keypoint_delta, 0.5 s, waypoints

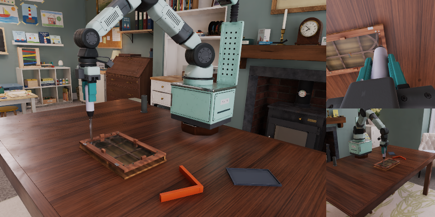R -283 188 875, 0 100 0, -71 0 71, 31. Camera 395, 1 25 97, 100 -3 0

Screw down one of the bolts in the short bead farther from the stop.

R500504500478501522522501478
